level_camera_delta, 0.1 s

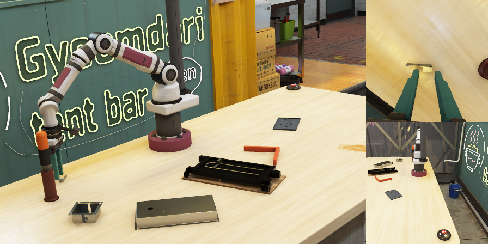R -480 718 1708, 0 100 0, -11 0 -99, 29. Camera 748, -2 31 95, 100 7 0

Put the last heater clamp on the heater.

R500502500500499500501
